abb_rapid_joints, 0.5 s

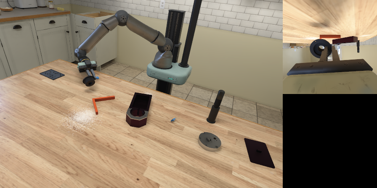R joints 51 56 8 79 55 81 43, 566 -266 84, 43 80 -42, -89 46 -4, 13. Torso joints 430. Base. Camera 1339 419 617, -77 -34 -53, -45 89 8
MoveAbsJ [50.5,55.9,7.6,78.8,55.0,81.2,43.0], vmax, fine, tool0;
g_MoveTo 12.9;
Set_torso [430.1];
Set_base [0.0,0.0,0.0];

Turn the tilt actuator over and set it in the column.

MoveAbsJ [35.1,44.2,4.5,89.3,47.3,66.3,49.8], vmax, fine, tool0;
g_MoveTo 0.2;
